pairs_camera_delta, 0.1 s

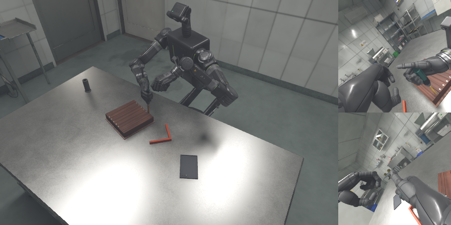R -75 -99 1324, 83 41 -39, -56 58 -59, 0, tips 65 95 80, 22 49 74, 5 46 73, -12 44 73, -29 48 74. L -60 -116 1278, -29 78 55, 87 -3 50, 5, tips 18 -32 106, 18 -62 108, 6 -43 74, -10 -41 66, -21 -39 59. Base. Camera 1059, 1 -73 -68

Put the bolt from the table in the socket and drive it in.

R: position x=+0 y=+4 z=+3 rotation rx=+0.1 ry=+0.4 rz=-0.4 thumb thumb_x=-1 thumb_y=+0 thumb_z=+1 index index_x=+0 index_y=+0 index_z=-2 middle middle_x=+0 middle_y=+0 middle_z=-3 ring ring_x=+0 ring_y=+0 ring_z=-3 little little_x=+0 little_y=+0 little_z=-1 | L: position x=+0 y=+0 z=+0 grip=+1 index index_x=+0 index_y=+0 index_z=+0 middle middle_x=-1 middle_y=+0 middle_z=+0 ring ring_x=+0 ring_y=+0 ring_z=-1 little little_x=+0 little_y=+0 little_z=+1 | base forward=+0 left=+0 turn_left=+0.0
